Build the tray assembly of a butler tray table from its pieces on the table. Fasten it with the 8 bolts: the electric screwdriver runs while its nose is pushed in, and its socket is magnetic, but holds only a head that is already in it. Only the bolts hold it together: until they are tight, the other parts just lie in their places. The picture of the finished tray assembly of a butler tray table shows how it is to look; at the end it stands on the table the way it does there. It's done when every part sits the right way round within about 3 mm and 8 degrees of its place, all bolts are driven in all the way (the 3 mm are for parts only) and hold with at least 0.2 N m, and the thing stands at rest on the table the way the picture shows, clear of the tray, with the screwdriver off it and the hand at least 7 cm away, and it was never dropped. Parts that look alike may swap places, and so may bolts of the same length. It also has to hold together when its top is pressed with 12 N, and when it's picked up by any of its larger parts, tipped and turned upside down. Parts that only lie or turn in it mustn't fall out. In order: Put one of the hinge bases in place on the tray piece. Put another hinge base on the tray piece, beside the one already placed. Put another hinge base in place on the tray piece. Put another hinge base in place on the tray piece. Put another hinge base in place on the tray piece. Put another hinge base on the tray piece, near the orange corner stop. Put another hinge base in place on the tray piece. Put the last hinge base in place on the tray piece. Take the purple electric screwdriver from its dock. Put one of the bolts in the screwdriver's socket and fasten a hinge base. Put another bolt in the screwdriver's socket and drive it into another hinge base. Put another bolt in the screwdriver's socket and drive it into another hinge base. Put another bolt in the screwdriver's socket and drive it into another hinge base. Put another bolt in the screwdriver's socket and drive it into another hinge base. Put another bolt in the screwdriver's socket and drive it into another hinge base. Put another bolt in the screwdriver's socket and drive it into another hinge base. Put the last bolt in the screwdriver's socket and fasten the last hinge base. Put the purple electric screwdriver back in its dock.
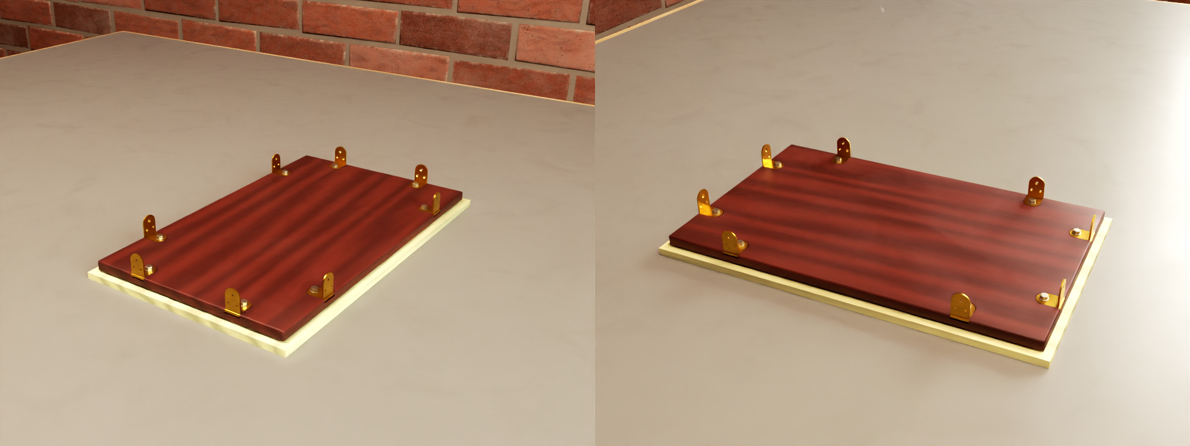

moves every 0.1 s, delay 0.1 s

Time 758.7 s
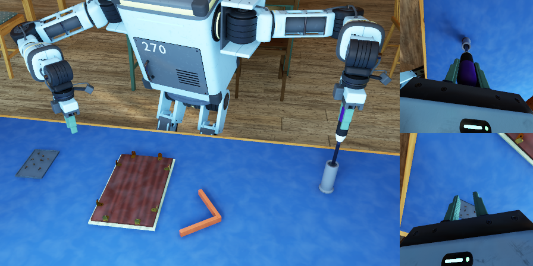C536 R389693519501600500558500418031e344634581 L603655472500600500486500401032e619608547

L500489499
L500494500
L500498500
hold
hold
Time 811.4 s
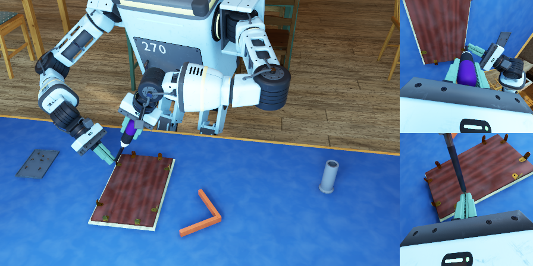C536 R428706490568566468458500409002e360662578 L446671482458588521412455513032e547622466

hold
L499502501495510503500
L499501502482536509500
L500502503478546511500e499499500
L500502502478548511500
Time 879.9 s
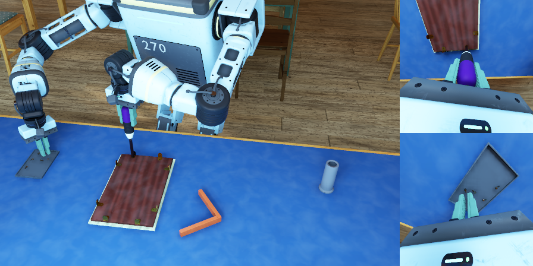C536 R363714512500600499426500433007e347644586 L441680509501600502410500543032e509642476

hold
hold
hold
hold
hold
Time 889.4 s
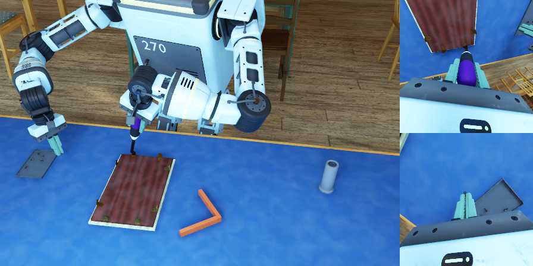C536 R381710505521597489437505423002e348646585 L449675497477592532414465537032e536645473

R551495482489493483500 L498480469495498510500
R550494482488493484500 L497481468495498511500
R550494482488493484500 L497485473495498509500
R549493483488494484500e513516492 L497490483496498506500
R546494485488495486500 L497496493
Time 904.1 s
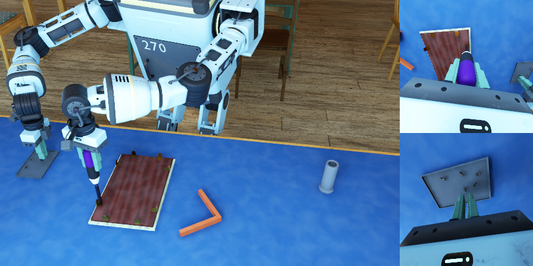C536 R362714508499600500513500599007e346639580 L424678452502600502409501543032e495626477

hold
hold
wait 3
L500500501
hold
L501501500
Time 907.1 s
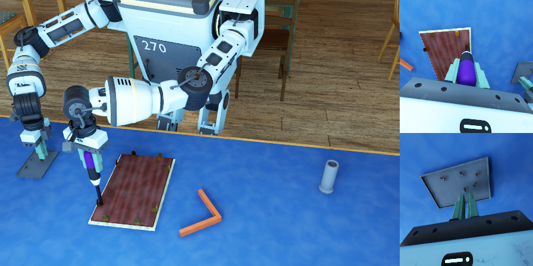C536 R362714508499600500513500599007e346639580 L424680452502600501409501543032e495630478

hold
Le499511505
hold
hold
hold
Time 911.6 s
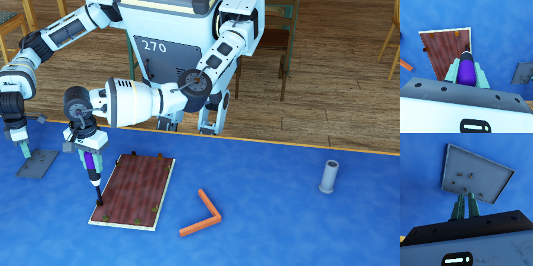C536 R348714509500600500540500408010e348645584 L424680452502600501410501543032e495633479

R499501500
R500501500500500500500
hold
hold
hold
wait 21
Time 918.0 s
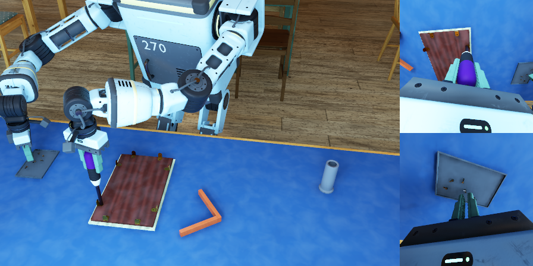C536 R352714505500600500538500408008e349646581 L424680452502600501410501543032e495633479

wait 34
R500502499
R500505500
R500509500
R500512500
R500511500
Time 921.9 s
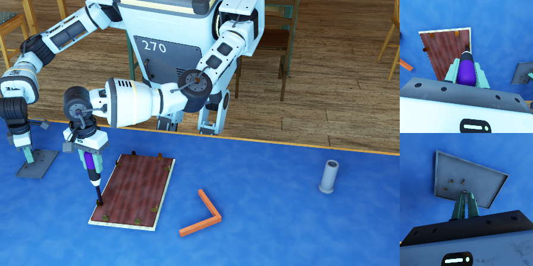C536 R352717505500600500538500408008e349646581 L424680452502600501410501543032e495633479

R500508499
hold
hold
hold
hold
hold
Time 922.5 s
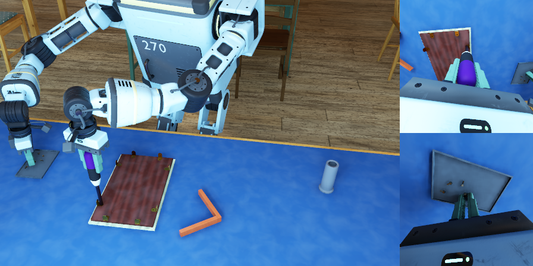C536 R352719505500600500538500408008e350648580 L424680452502600501410501543032e495633479

hold
hold
R499500500
R498500500
R498500499
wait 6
R500501500500500500492
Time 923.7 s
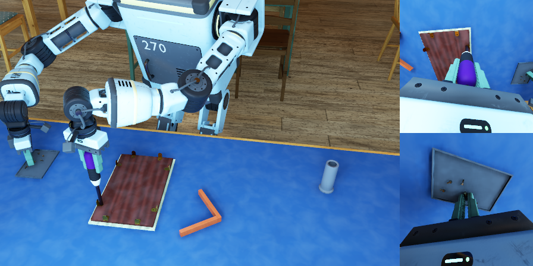C536 R351719505500600500538500408008e350648580 L424680452502600501410501543032e495633479

hold
hold
hold
hold
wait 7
R500500499 L503504501499500502500
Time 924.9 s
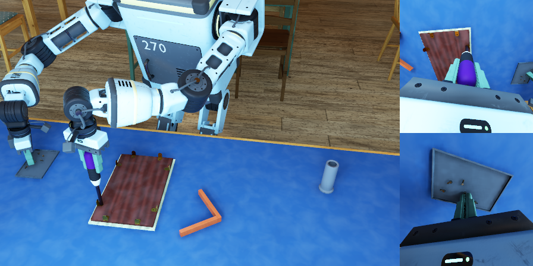C536 R351719505500600500538500408002e350648580 L424680452502600501410501543032e495633479

R500499499 L509503505495500507500
R500497499 L514502509492500511500
R501495499 L517504511490500514500
R500494500 L518506512489500515500
R500494500 L517507512489499514500
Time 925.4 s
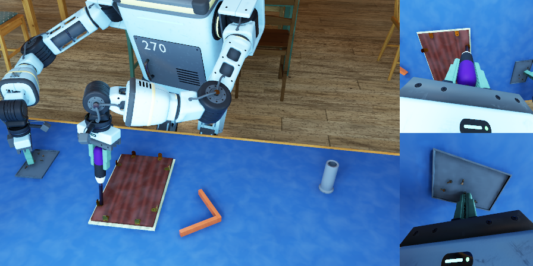C536 R351718505500600500538500408002e350647580 L430680456487599491410492543032e511641475

R500495499 L514506510491499512500
R500497499 L509503506495500507500
R500498500 L504498502498500503500
L501492500
L500486500499500500500
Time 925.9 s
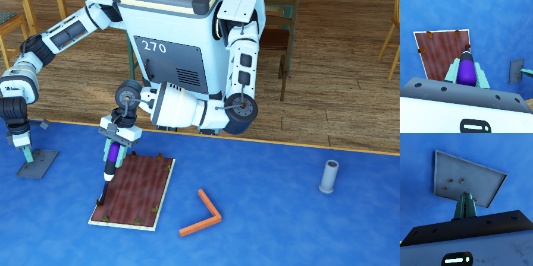C536 R351716505500600500538500408002e349646580 L436682460470593478412482544032e527649475

L500484501
L501488501e500492497
L500494500
hold
L500501501
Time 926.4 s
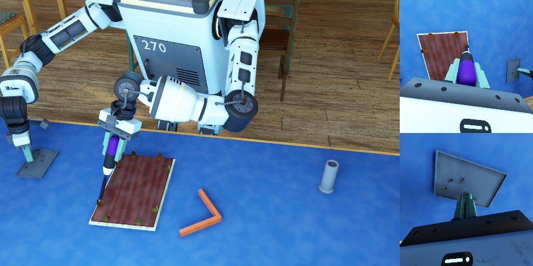C536 R351715505500600500538500408002e349646580 L436676460470593477412482544032e527646474

hold
hold
hold
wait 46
R500498500
R501494500
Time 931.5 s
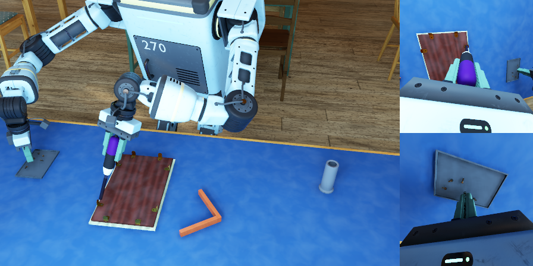C536 R351716505500600500538500408002e349646580 L436676460470593478412482544032e527646474

R506490499499502498500
R515488497498506495500
R528489495497510491500e499499502 L501498502501500501500
R542492491496513486500 L503495504503501501500
R551494489495515483500 L507491510506501502500
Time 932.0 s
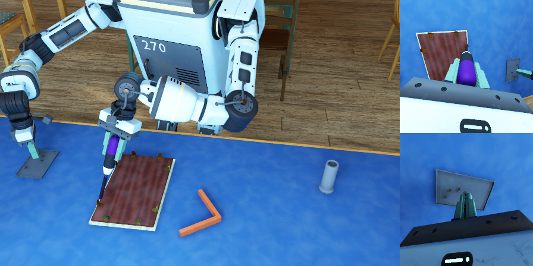C536 R360710503510599496528493404002e349645581 L436676461469593479412481544032e527646474

R556496490496517482500 L510487518511502504500
R557496490497517482500 L514484527516503505500
R557495489498517481500e508515501 L519481532520504506500
R557495490499516480500 L519483532519504505500
R558495490499515479500 L516487528516504504500
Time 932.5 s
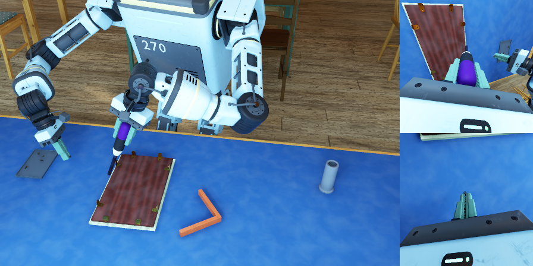C536 R390708497539590483493484402002e353653582 L444668473462592506417463541032e534648475

R558495490500515479500 L510491521512503503500
R559496490502515479500 L504496512507501502500
R555496490502513480500 L501499506504500501500
R546497491502510483500e517517497
R534498493501507488500
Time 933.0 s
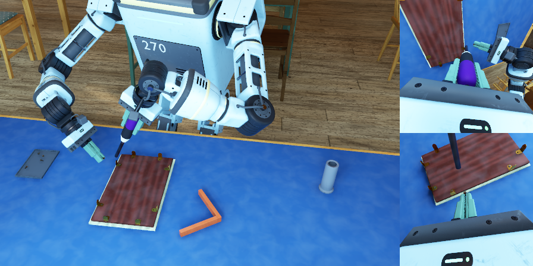C536 R421705492564571471463495407002e361664581 L447666481459589521420454537032e539651476

R521500495501504493500
R510501497500502496500
hold
hold
hold
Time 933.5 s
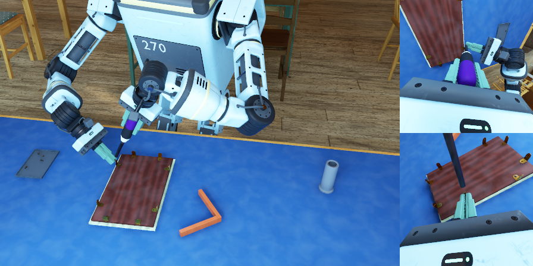C536 R429705490569565468458500409002e366668580 L447666481459589521420454537032e539651476

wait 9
L500501500
L498505501
L497508502
L497507503
L498505503504493498500
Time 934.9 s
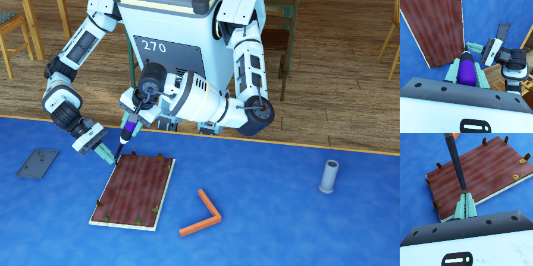C536 R429705490569565468458500409002e366668580 L446668482459589521420454537032e539652477

L499503502511477495500
L499502500517464492500
L499501499520459491500e498506503
L499501500512475495500
R501498500500500500500 L499500501495510503500
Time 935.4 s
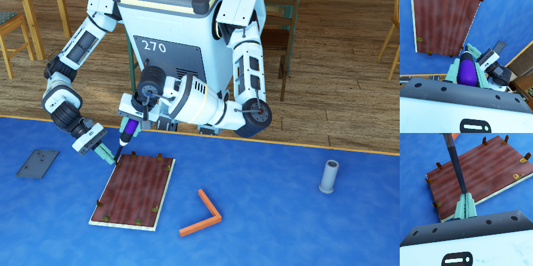C536 R429706490569565468458500409002e366668580 L446670482458588522409460487032e537655478

L500499501482537508500
R501498500 L501501501478546510500
L501502501477548511500
L501502499477548511500
L500500498479544510500
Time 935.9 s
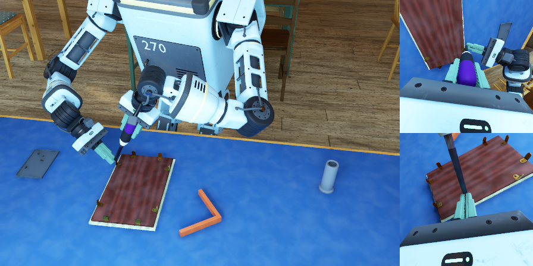C536 R429705490569565468458500409002e366668580 L446670482458589521424454547032e539652477

L499500498483535508500
L499500500492515503500
L499500501507484496500
L500500501518461492500
L500500501522453490500
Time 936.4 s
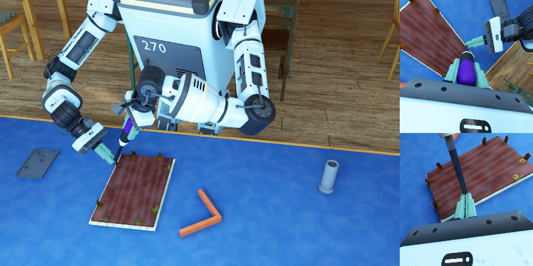C536 R429705490569565468458500409001e366668580 L446670482459589521452460578032e539651476

L499500500523453490500
L499500500523453490500e497506504
L499500500519461491500
L499500501509480496500
L500500501503494499500
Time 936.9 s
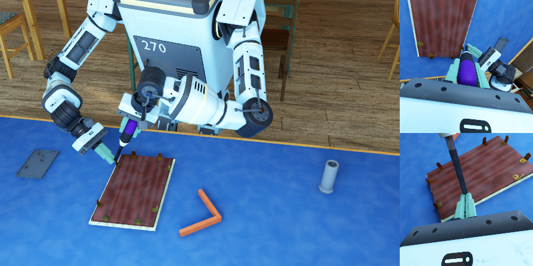C536 R429705490569565468458500409001e366668580 L445670482458588521409458498032e538654478

hold
hold
hold
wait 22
R500500500500500500514
R500500500500500500507
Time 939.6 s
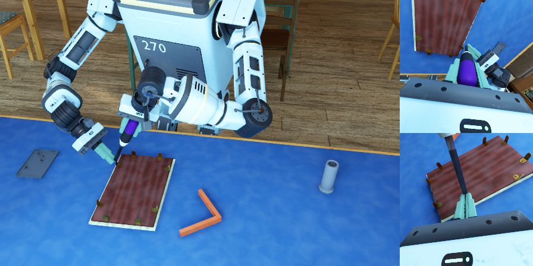C536 R429705490569565468458500409002e366668580 L445670482458588521409459492032e538655478

hold
hold
hold
R497499501 L501497500500501500500
R492497503499499501500 L504495501499502499500
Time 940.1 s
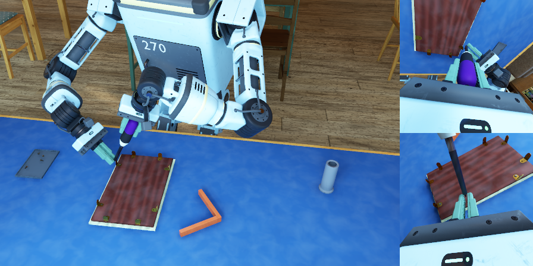C536 R429705490569565468458500409007e366668580 L445670482458588521409459492032e538655478

R485496506495494504500 L508493506496504497500
R479497508490488509500 L513494513493507494500
R474499508485481515500 L518497521490512490500e496486492
R472502508481474519500 L521499528488516487500e495475487
R471504508478468521500 L523501531488518485500e493464483
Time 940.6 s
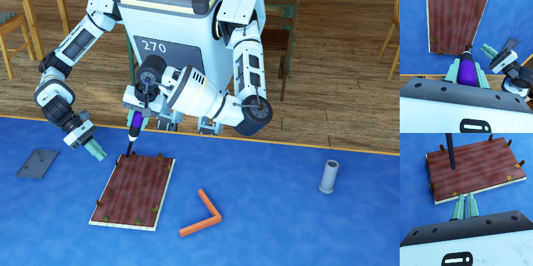C536 R418704493564571471480478404007e361664583 L452668489472595515405470510032e537651476

R470505508478465522500 L524502530489519484500e489459482
R470505507479464522500 L521504525491516485500e486465487
R471505507481463522500 L517505520493512488500e486475492
R471504507482462521500 L510505514496508493500e490483496
R473505508484460520500 L506505508499505496500
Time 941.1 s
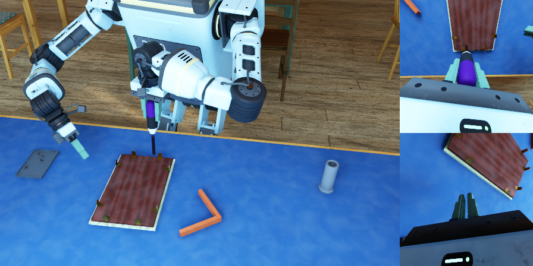C536 R403707497549584478554451431007e355657583 L463671503499600502408498540032e531634469

R472504507485459519500 Le498494499
R472504507487459518500 L500500501500500500500
R471504507488458518500
R471504508490457517500
R471504507492456516500
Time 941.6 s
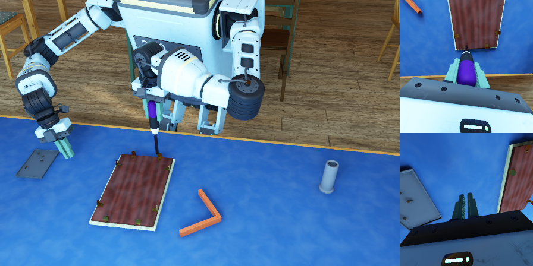C536 R387709501531594486595469504007e351650583 L463672504501600501409500542032e530631468

R471503506493456516500e494487497
R471503507495455515500
R471503507497455514500
R472504508499455513500
R473503507500457511500
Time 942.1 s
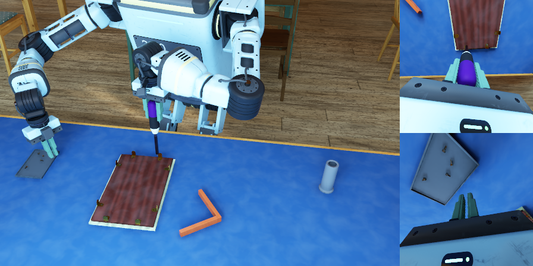C536 R371711505512599495564496577007e348644582 L463672504501600501409500542032e530631468

R476505506501464509500
R482507505501473507500
R490507503501485504500
R496505501501494502500
R500503500500498501500
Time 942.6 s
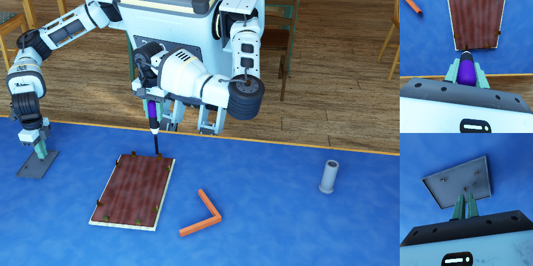C536 R362714508500600500519500598007e347642582 L463672504501600501409500542032e530631468

hold
R500501501500500500500
hold
R500500500
hold
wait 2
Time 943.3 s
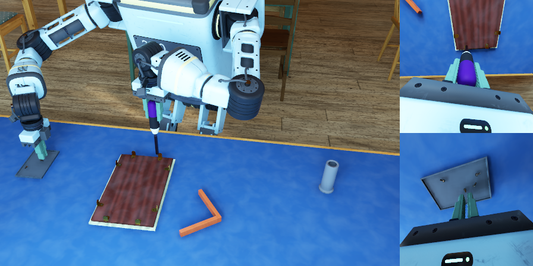C536 R362715508500600500518500598007e347642582 L463672504501600501409500542032e530631468

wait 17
L501500501e500496499
L502501502e500493498
Re499497499 L502502503e500492498
L502502504
L502503504e500497499
L502504503
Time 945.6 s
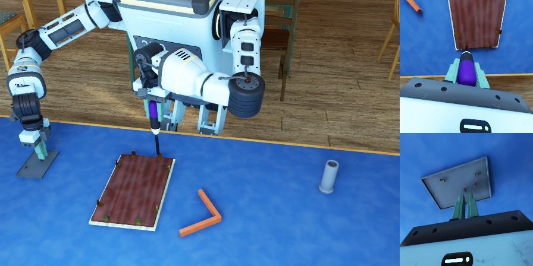C536 R362714508500600500518500598007e347641581 L464673505501600501409500542032e531629467

L502503502
L501503502
L501505501
L500505500
L500505500
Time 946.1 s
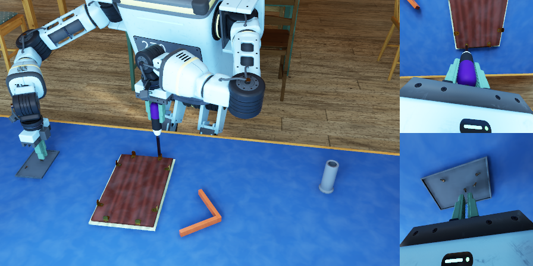C536 R362714508500600500518500598007e347642581 L465675506501600501409500542032e531629467

L500504500
L500504500
L500504500
L500504500
L500499500
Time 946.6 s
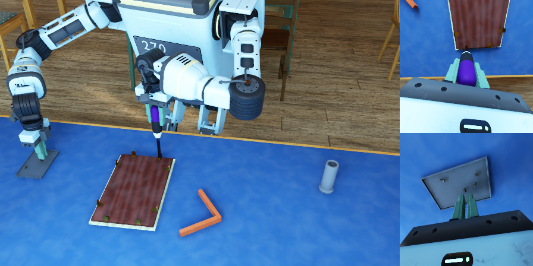C536 R362714508500600500518500598007e347642581 L465678506501600501409500542032e531631468

hold
hold
hold
hold
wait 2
L500500500
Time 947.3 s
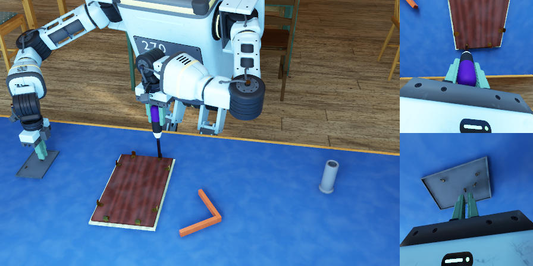C536 R362715508500600500518500598007e347642581 L465677506501600501409500542032e531631468

L500501500
L499501499
L498501498
L499500498
L501500498
L502500499
L503500499
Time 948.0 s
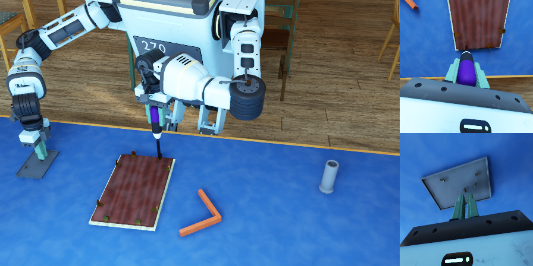C536 R362715508500600500518500598007e347642581 L465678506501600502409500542032e532631468

L501500499
L498500499
L498500499
L499500498
L500500498
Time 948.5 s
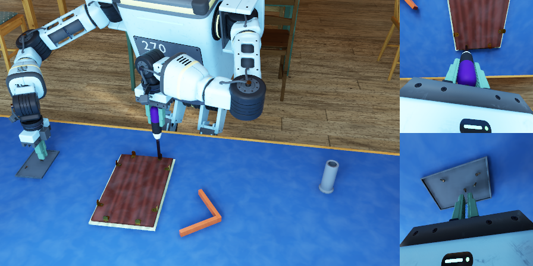C536 R362715508500600500518500598007e347642581 L465678505501600502409500542032e532631468

L500501499499500500500
L500502500
hold
L501500500
hold
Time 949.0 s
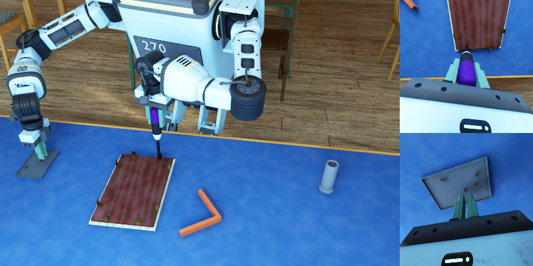C536 R362715508500600500518500598007e347642581 L465679505501600502409500542032e532632468

L500500500
L500500500
Le498528509
hold
hold
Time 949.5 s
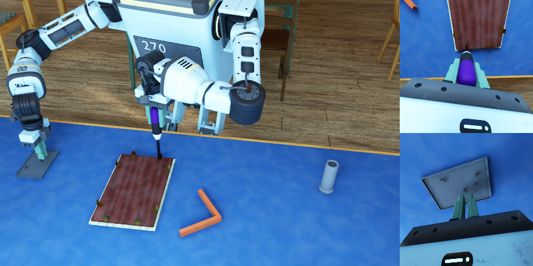C536 R362715508500600500518500598007e347642581 L465679506501600502409500542032e532636469

hold
hold
L500501499
L500503499
L500505499
L500505500
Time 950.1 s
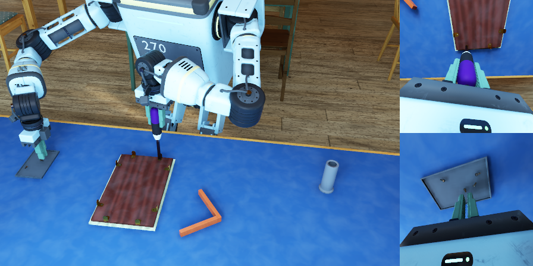C536 R362715508500600500518500598007e347642581 L465679506501600502409500542032e532639470

hold
L501504500
L501504499
hold
hold
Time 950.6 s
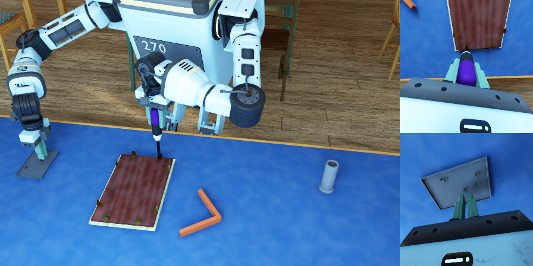C536 R362715508500600500518500598007e347642581 L465680506501600502409500542032e532639470

hold
hold
Le499511504
L500504499
hold
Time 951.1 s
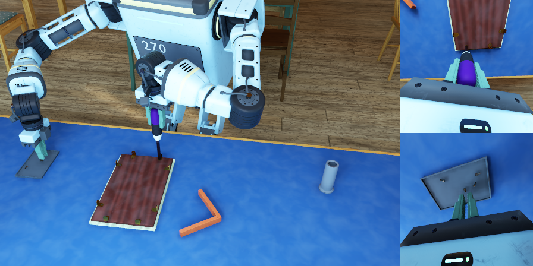C536 R362715508500600500518500598007e347642581 L465680506501600502409500542032e532641471

hold
hold
hold
hold
hold
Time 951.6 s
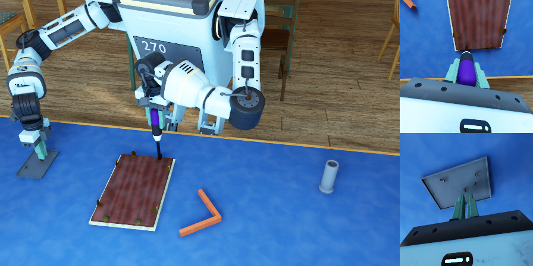C536 R362715508500600500518500598007e347642581 L465680506501600502409500542032e532642471

hold
hold
hold
hold
hold
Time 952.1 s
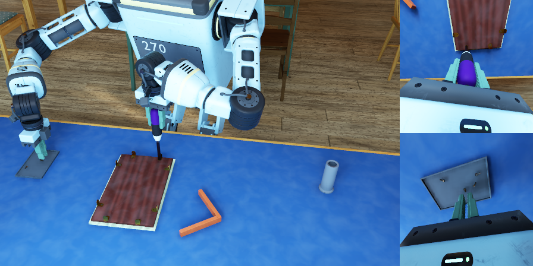C536 R362715508500600500518500598007e347642581 L465680506501600502409500542032e532642471

L500504500
hold
hold
hold
hold
